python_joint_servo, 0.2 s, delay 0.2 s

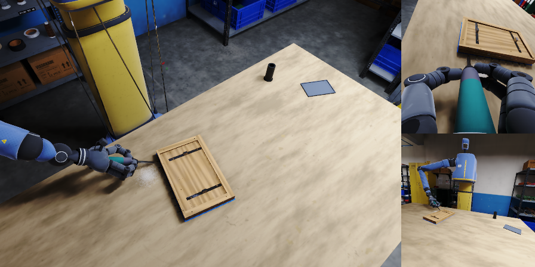R joints 53 62 -116 104 6 10 122, 537 -227 52, 28 77 -58, 96 -22 16, 20, tips 0 -22 157, 15 20 159, -15 21 158. Torso joints 946. Base. Camera 1115 -348 954, -47 37 -80, 61 79 1
arm.servo_j([0.927, 1.088, -2.020, 1.813, 0.105, 0.182, 2.130])
arm.gripper.move(0.020)
arm.move_thumb(0.000, -0.022, 0.157)
arm.move_index(0.015, 0.020, 0.159)
arm.move_middle(-0.015, 0.021, 0.158)
torso.move(0.946)
base.move(0.000, 0.000, 0.000)

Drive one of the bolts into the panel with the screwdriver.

arm.servo_j([0.921, 1.082, -2.018, 1.805, 0.107, 0.181, 2.130])
arm.gripper.move(0.005)
arm.move_thumb(0.000, -0.007, 0.148)
arm.move_index(0.015, 0.010, 0.155)
arm.move_middle(-0.015, 0.009, 0.153)
